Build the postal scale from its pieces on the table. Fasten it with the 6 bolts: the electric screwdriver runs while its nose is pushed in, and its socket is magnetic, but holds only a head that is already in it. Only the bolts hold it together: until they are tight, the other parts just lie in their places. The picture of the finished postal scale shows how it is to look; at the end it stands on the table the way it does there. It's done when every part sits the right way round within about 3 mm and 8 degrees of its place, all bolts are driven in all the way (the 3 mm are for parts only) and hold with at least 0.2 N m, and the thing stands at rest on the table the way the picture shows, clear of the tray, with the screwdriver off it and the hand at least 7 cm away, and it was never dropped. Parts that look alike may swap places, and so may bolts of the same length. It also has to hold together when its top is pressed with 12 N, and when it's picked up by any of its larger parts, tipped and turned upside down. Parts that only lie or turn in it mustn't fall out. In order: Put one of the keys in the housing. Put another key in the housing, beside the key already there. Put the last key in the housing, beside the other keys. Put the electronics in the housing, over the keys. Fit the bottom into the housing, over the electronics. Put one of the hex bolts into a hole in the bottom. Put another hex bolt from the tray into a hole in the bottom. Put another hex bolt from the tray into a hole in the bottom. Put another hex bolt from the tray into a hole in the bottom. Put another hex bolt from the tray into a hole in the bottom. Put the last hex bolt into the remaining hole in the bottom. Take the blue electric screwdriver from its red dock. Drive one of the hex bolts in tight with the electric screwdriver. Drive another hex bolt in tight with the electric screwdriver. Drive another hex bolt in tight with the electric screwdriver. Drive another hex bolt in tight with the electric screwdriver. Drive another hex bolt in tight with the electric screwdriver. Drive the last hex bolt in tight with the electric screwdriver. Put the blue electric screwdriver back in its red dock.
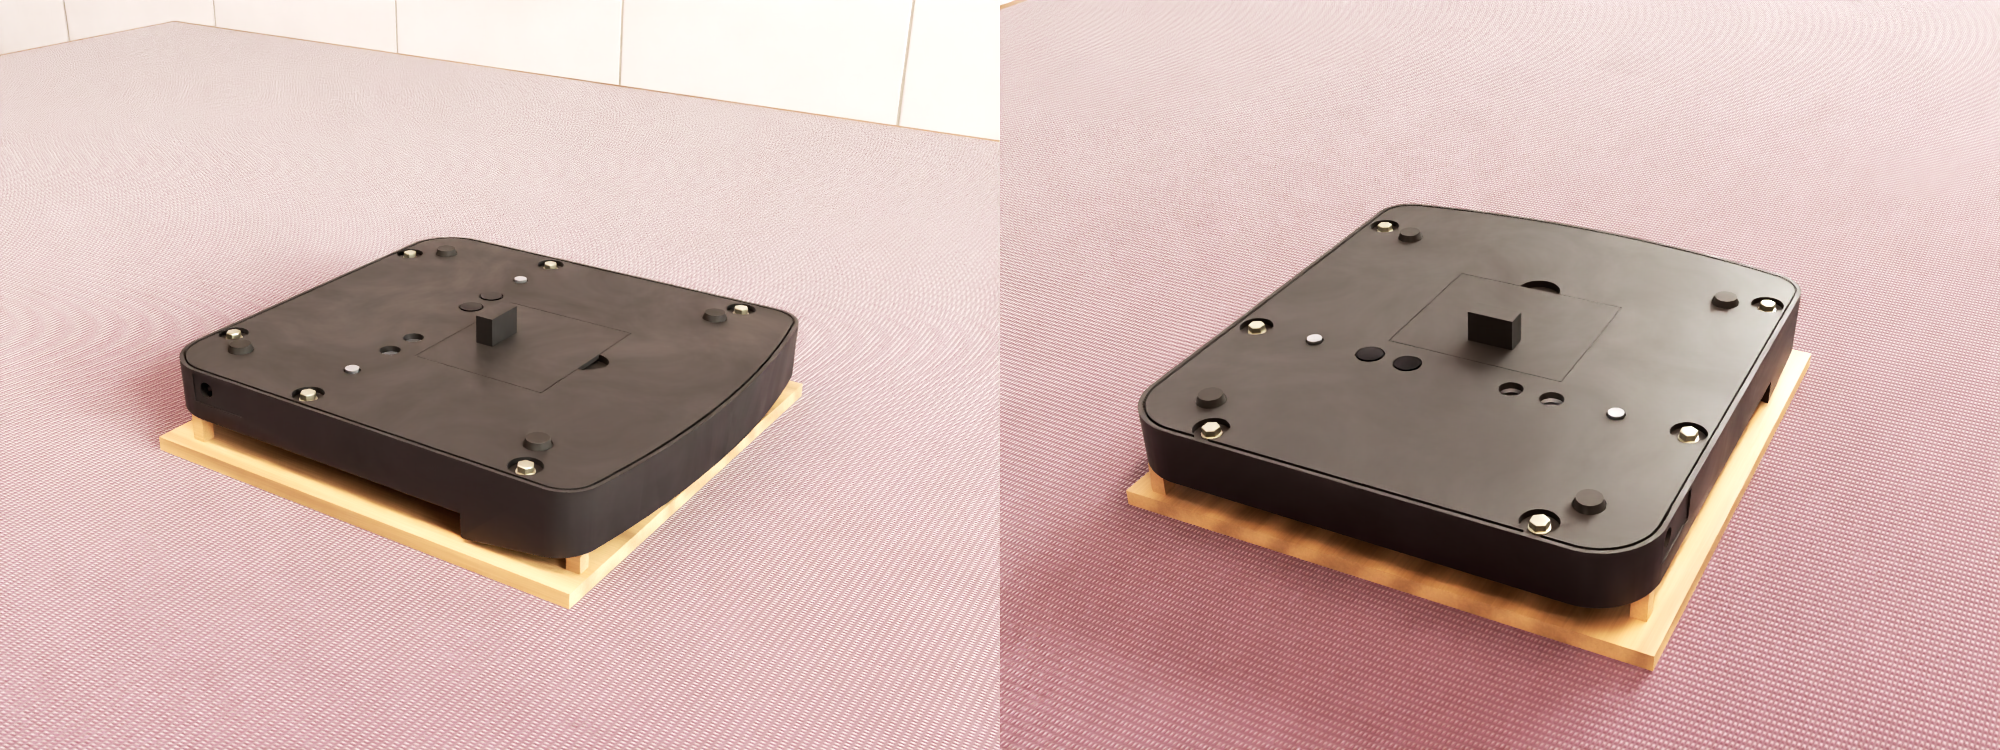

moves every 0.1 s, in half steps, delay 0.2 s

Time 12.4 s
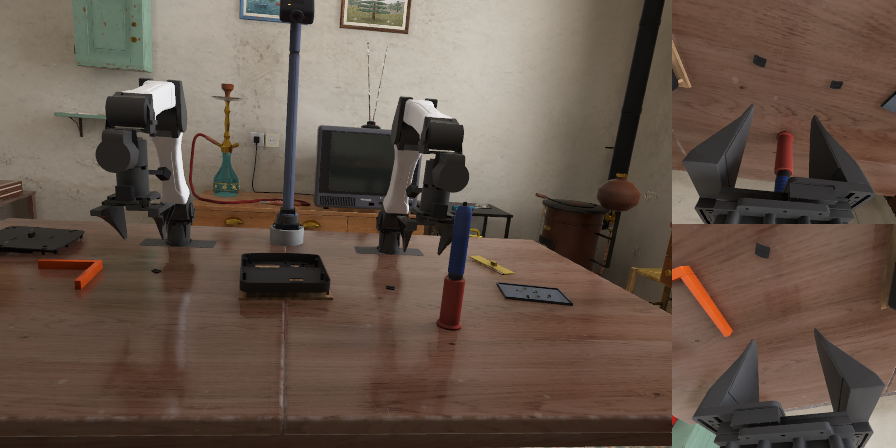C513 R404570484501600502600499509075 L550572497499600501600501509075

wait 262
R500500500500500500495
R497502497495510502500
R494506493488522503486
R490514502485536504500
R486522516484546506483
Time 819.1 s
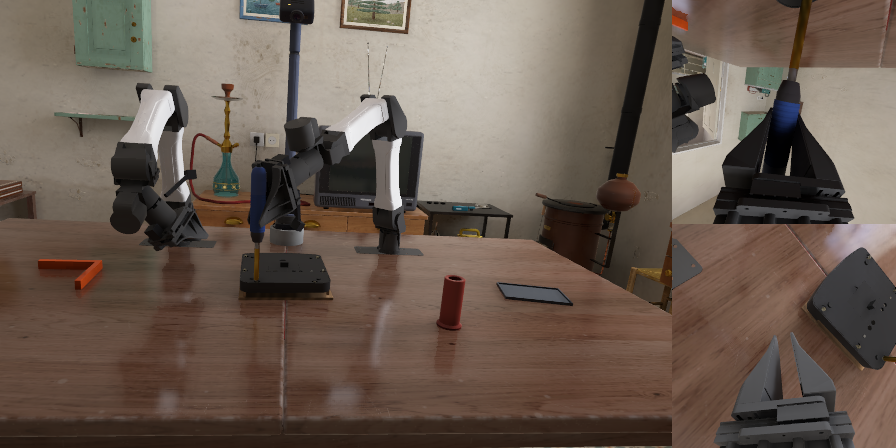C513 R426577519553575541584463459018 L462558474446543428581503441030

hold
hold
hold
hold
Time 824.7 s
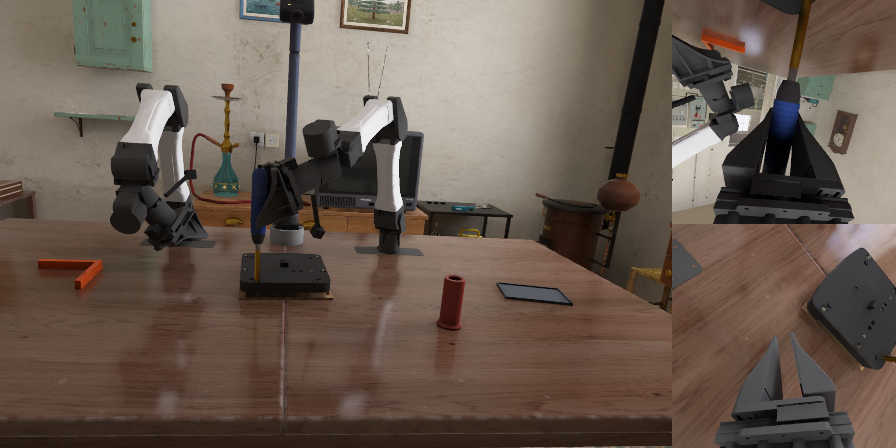C513 R426577519553575541584463459018 L462559474423544453554506416030

L517470486489440504500
L514476489489450504500
L509494491495462502500
L505510493498472499500
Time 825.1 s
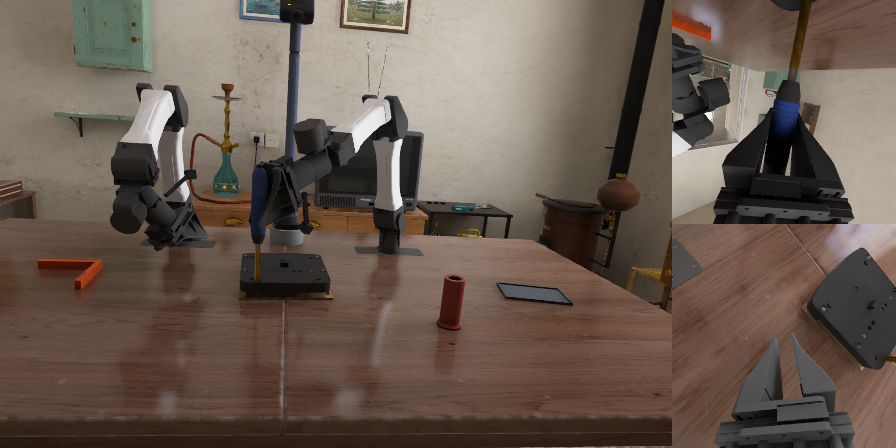C513 R426577519553575541584463459018 L462559474438543435574504432030

L502512495
hold
L502512496
hold
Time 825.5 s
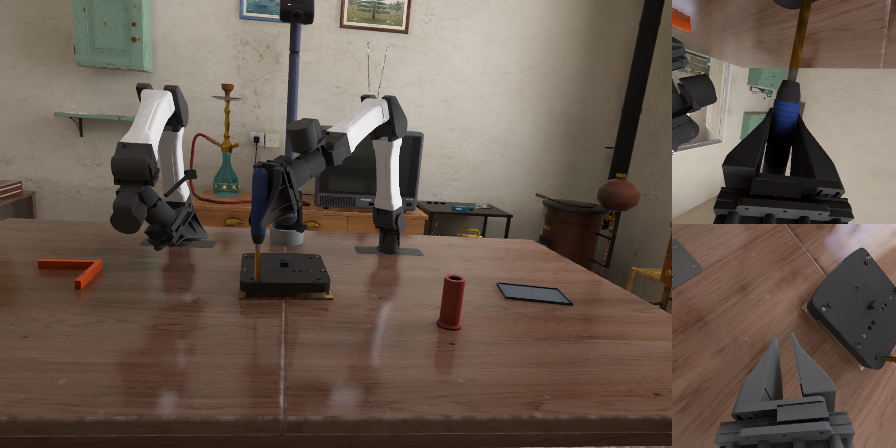C513 R426577519553575541584463459018 L462559474445543429580504440030

hold
hold
hold
hold
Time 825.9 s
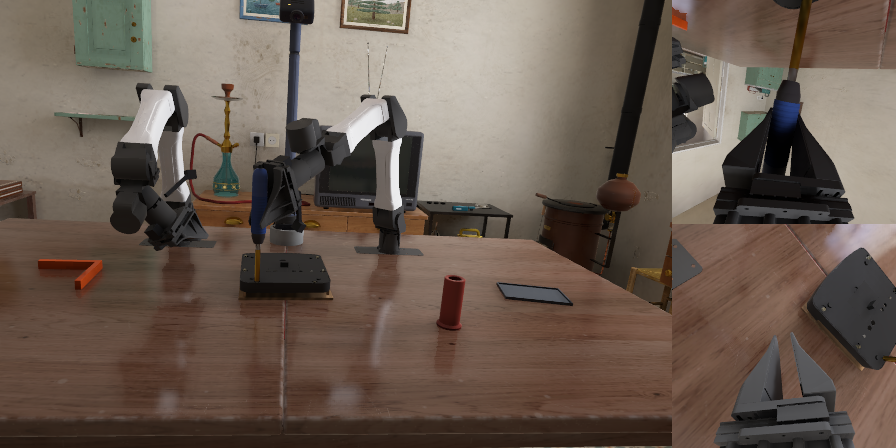C513 R426577519553575541584463459018 L462559474445543428581504441030

hold
hold
hold
hold
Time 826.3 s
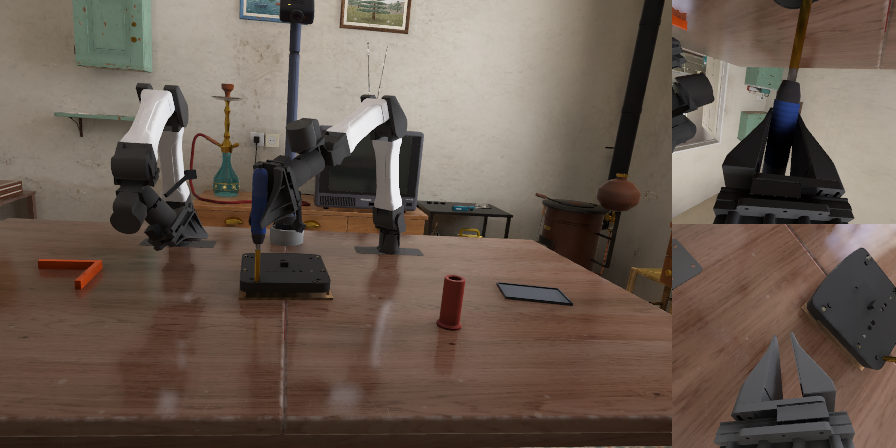C513 R426577519553575541584463459018 L462559474445543428581504441030

hold
hold
hold
hold
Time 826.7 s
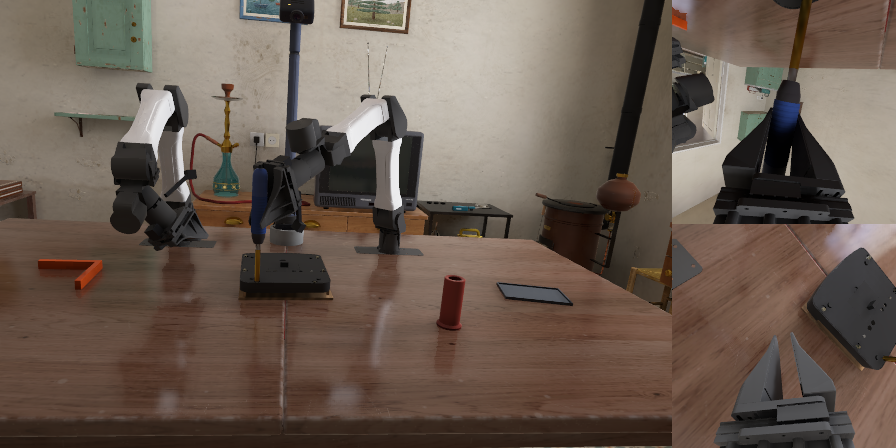C513 R426577519553575541584463459018 L462559474445543428581504441030

hold
hold
hold
hold
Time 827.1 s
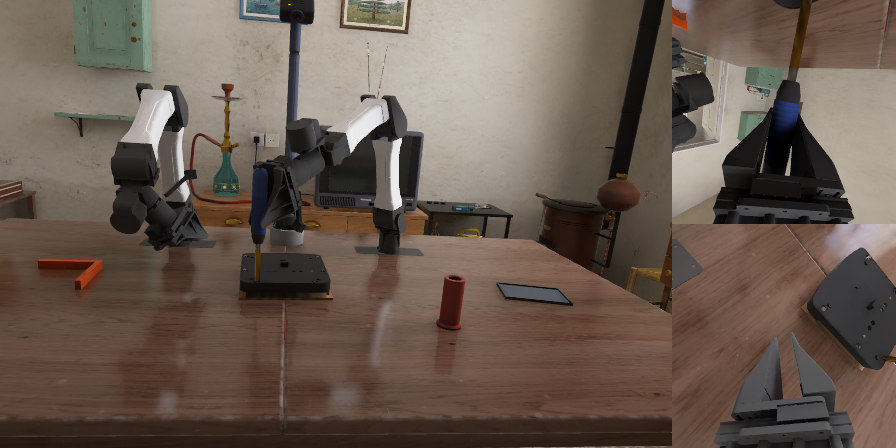C513 R426577519553575541584463459018 L462559474445543428581504441030

hold
hold
hold
hold
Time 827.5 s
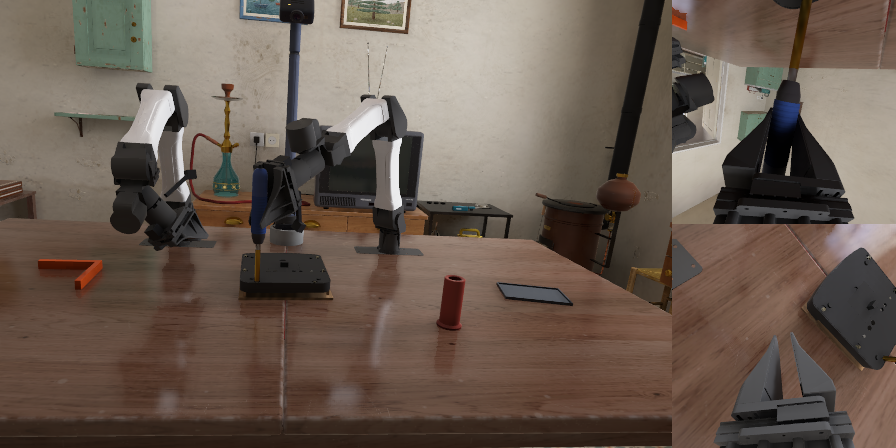C513 R426577519553575541584463459018 L462559474445543428581504441030

hold
hold
hold
hold
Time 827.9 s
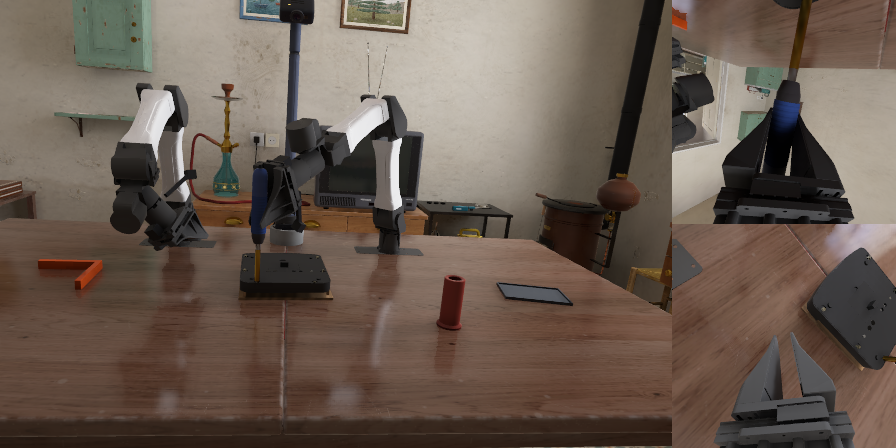C513 R426577519553575541584463459018 L462559474445543428581504441030

hold
hold
hold
hold
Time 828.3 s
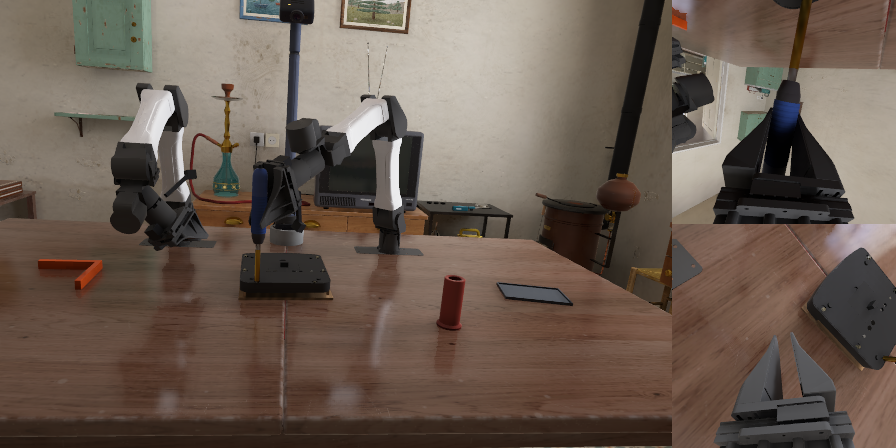C513 R426577519553575541584463459018 L462559474445543428581504441030

hold
hold
hold
hold
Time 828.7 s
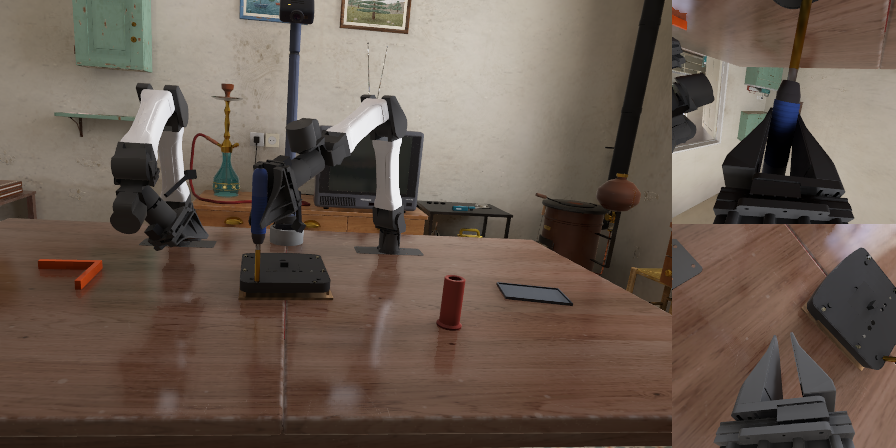C513 R426577519553575541584463459018 L462559474445543428581504441030

hold
hold
hold
hold
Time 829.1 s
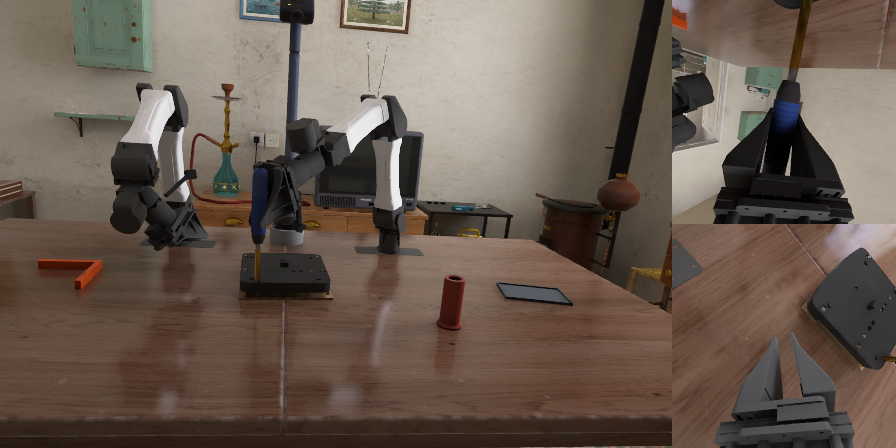C513 R426577519553575541584463459018 L462559474445543428581504441030

hold
hold
hold
hold
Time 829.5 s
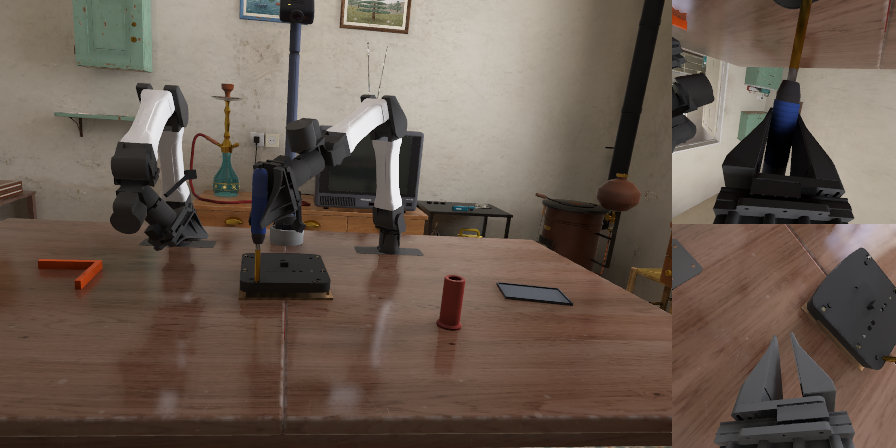C513 R426577519553575541584463459018 L462559474445543428581504441030

hold
hold
hold
hold
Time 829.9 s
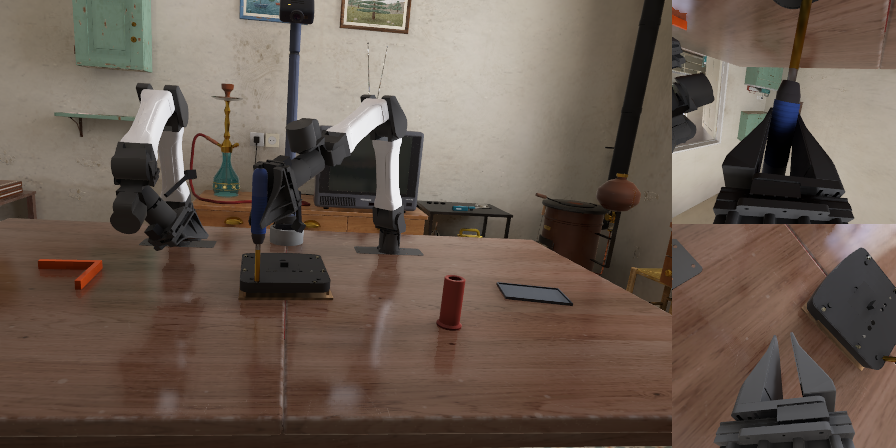C513 R426577519553575541584463459018 L462559474445543428581504441030

hold
hold
hold
hold
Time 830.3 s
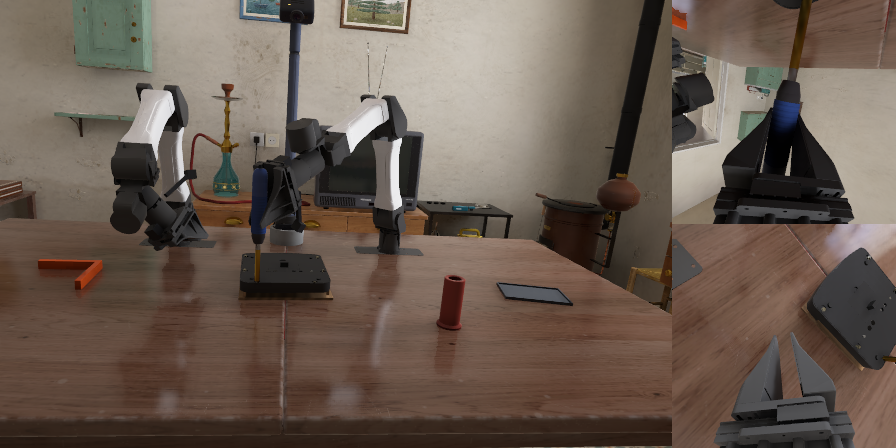C513 R426577519553575541584463459018 L462559474445543428581504441030

hold
hold
hold
hold
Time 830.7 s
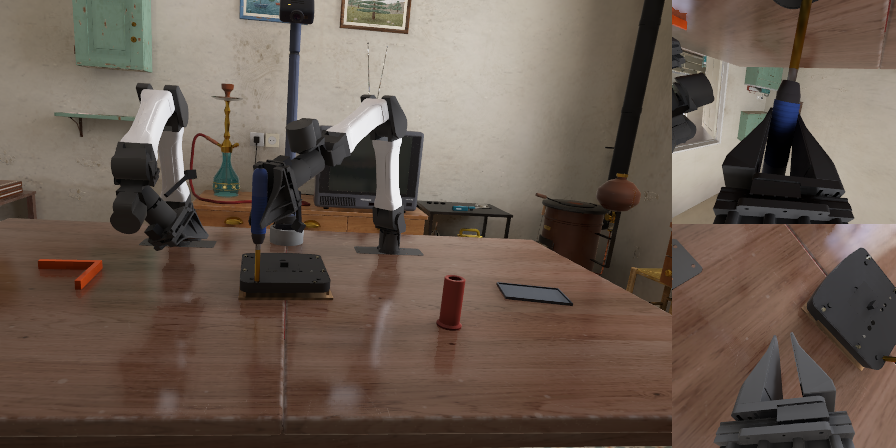C513 R426577519553575541584463459018 L462559474445543428581504441030

hold
hold
hold
hold
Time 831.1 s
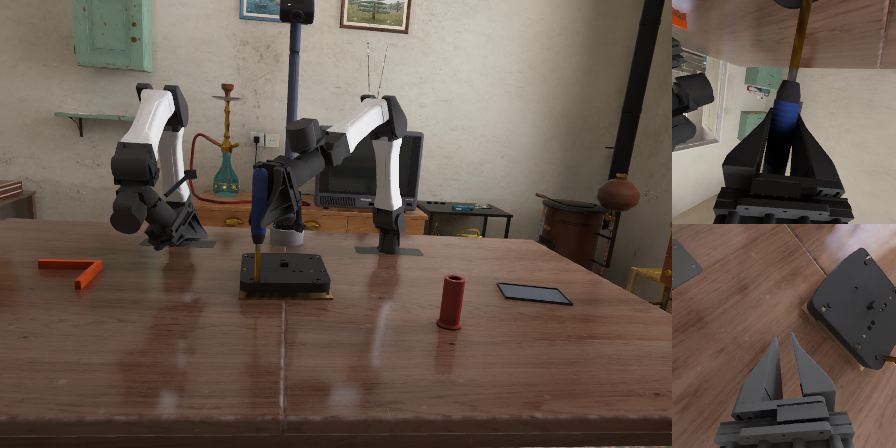C513 R426577519553575541584463459018 L462559474445543428581504441030

hold
hold
hold
hold
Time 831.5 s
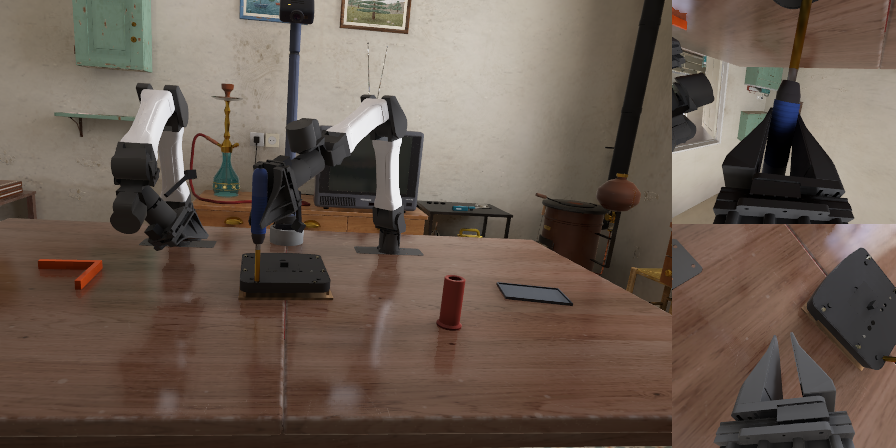C513 R426577519553575541584463459018 L462559474445543428581504441030

hold
hold
hold
hold
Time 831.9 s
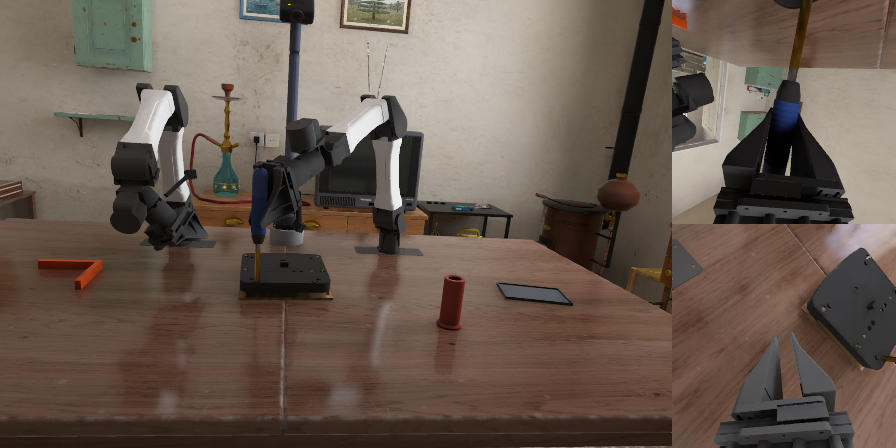C513 R426577519553575541584463459018 L462559474445543428581504441030

hold
L501516498
L503534503504498495500
L506558511513498490500
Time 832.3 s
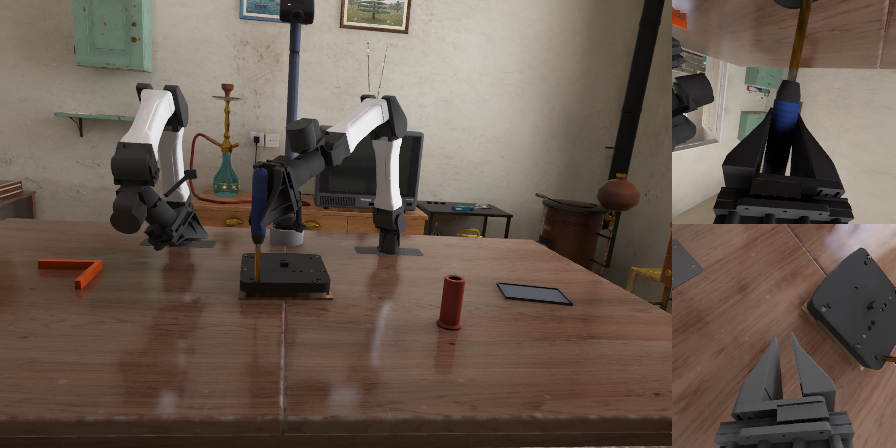C513 R426577519553575541584463459018 L462559474445543428581504441030

L515584520520498485500
L525610528527498479500
L533632539534498473500
L538648547539498471500
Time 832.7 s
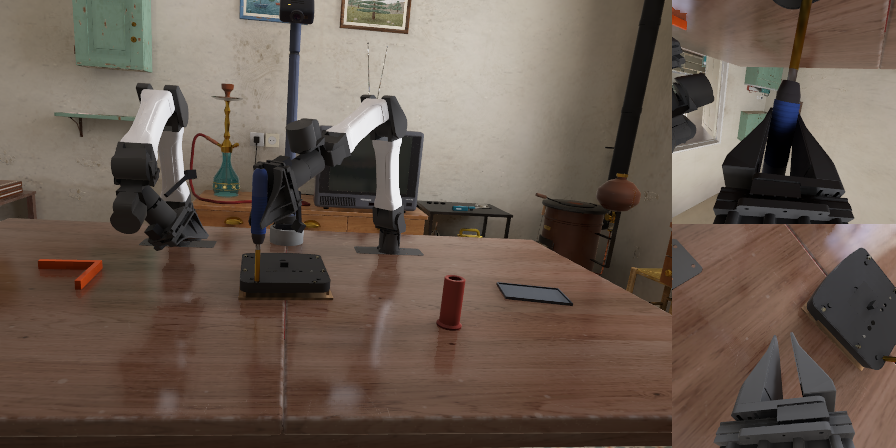C513 R426577519553575541584463459018 L462559474446544428581504441030

L539648550
L537646549539498471500
hold
hold
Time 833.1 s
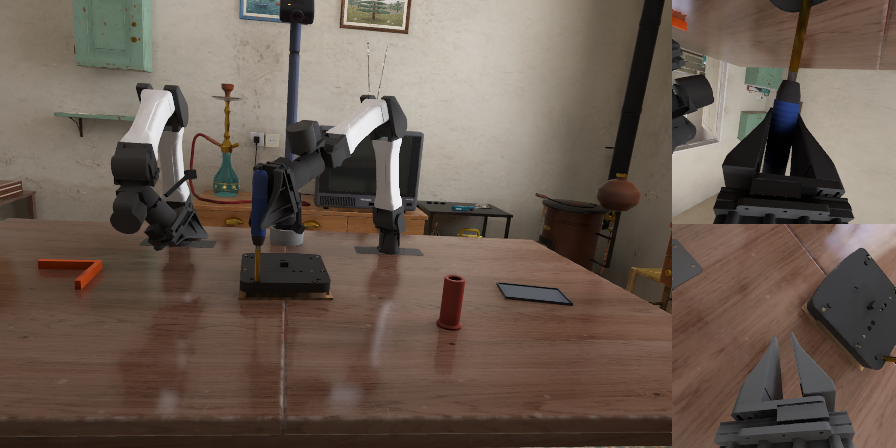C513 R426577519553575541584463459018 L463560474446544428581504441030

hold
hold
hold
hold
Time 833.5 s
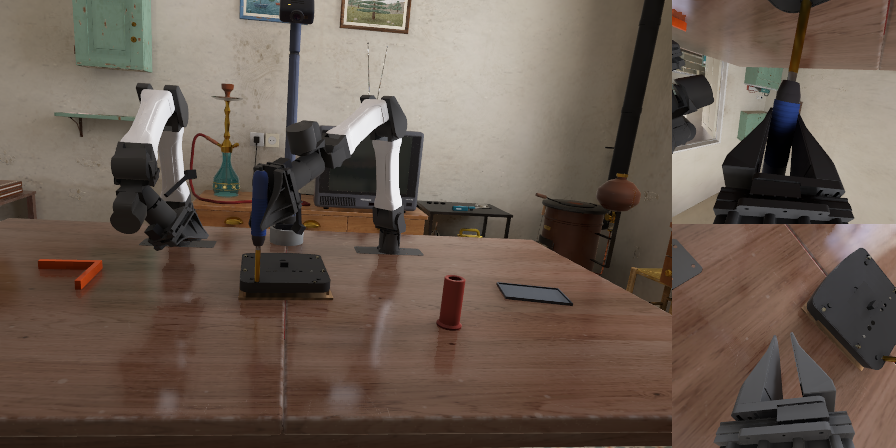C513 R426577519553575541584463459018 L463561474446544428581504441030

hold
hold
hold
hold
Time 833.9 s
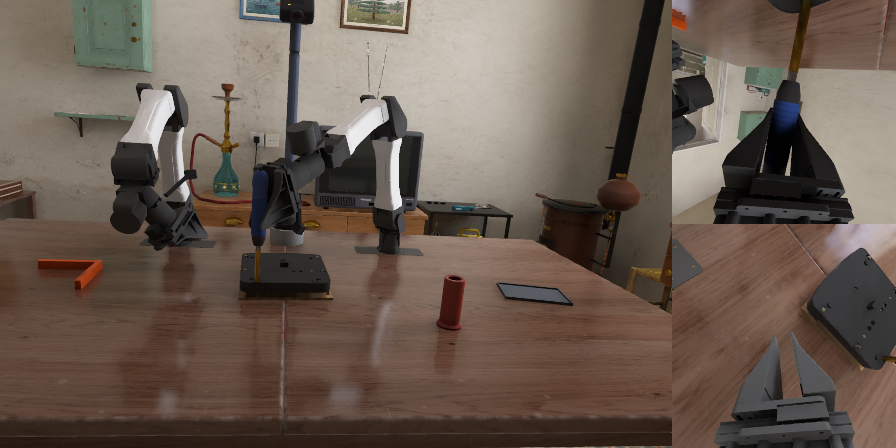C513 R426577519553575541584463459018 L463561474446544428581504441030

hold
hold
hold
hold
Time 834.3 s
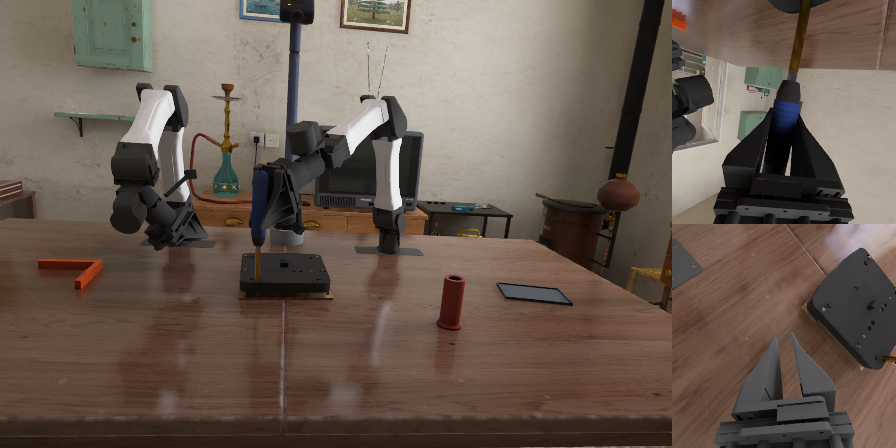C513 R426577519553575541584463459018 L463561474446544428581504441030

hold
hold
hold
hold
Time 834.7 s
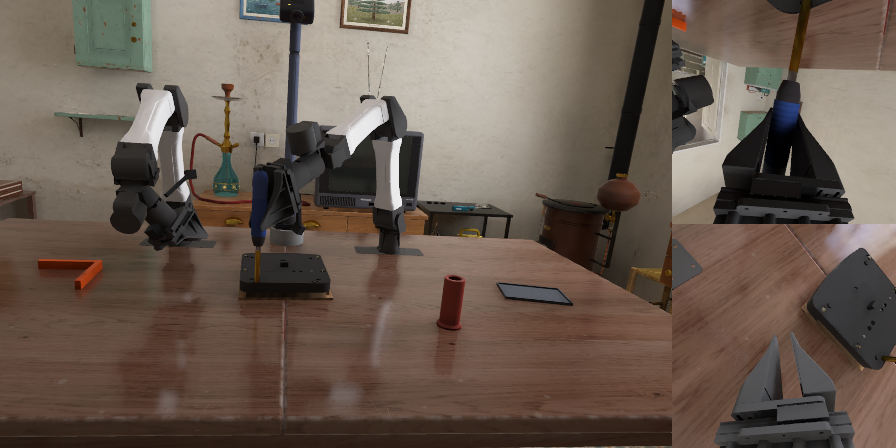C513 R426577519553575541584463459018 L463561474446544428581504441030

hold
hold
hold
hold
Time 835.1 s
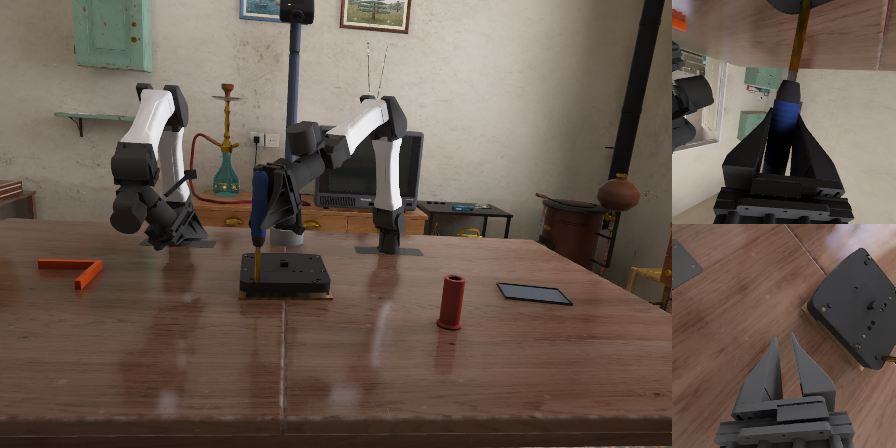C513 R426577519553575541584463459018 L463561474446544428581504441030

hold
hold
hold
hold
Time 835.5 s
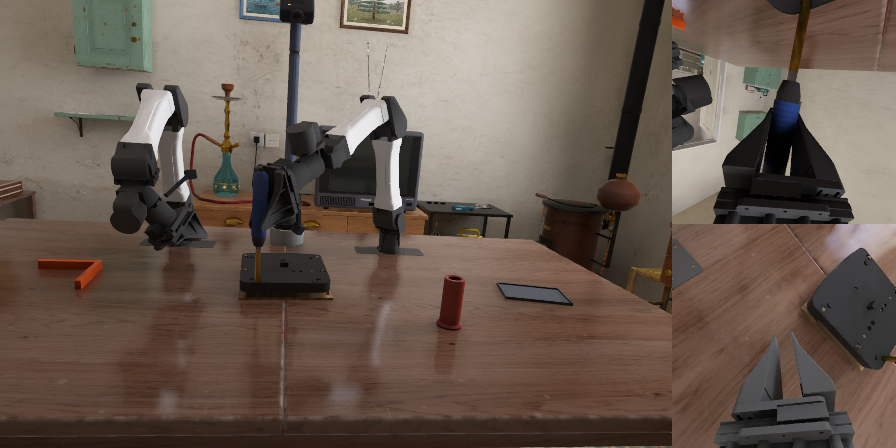C513 R426577519553575541584463459018 L463561474446544428581504442030

hold
hold
hold
hold
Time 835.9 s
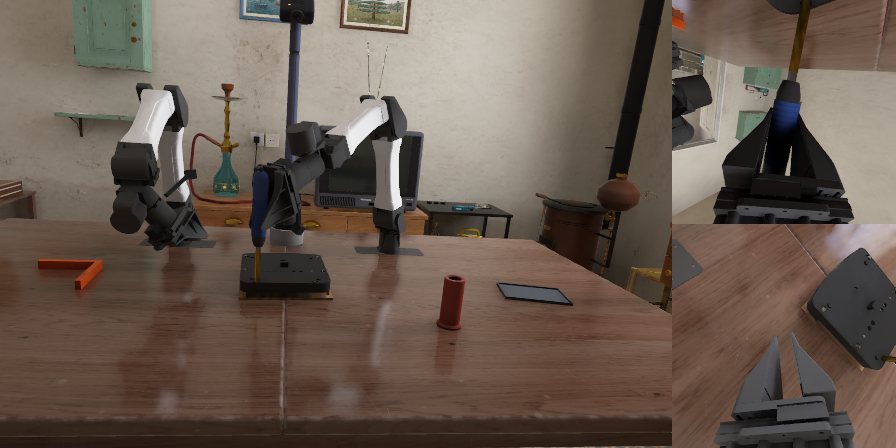C513 R426577519553575541584463459018 L463561474446544428581504442030

hold
hold
hold
hold
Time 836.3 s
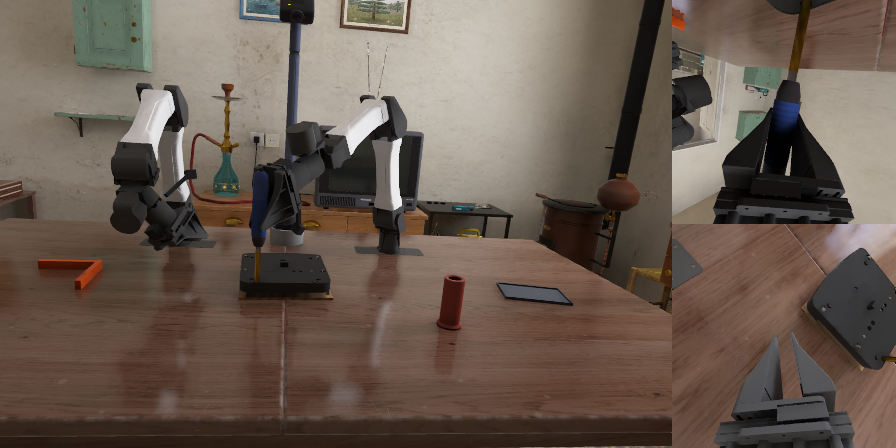C513 R426577519553575541584463459018 L463561474446544428581504442030

hold
hold
hold
hold
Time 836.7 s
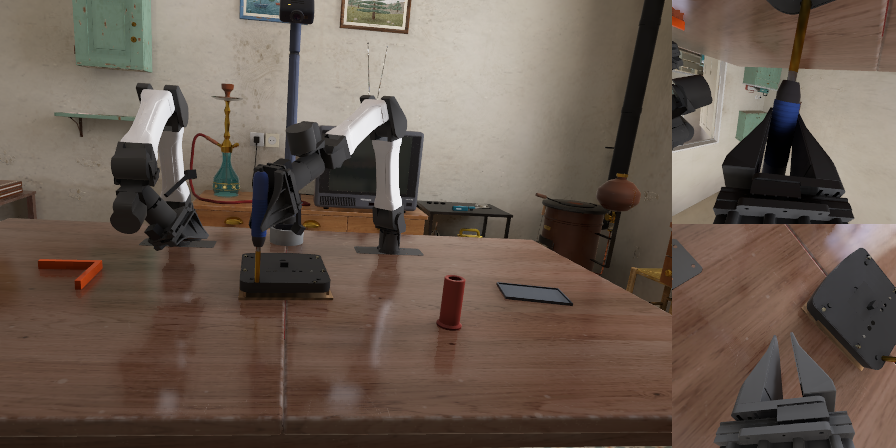C513 R426577519553575541584463459018 L463561474446544428581504442030

L535636548
L521596531527500479500
L500538509508500492500
L491504496498500499500
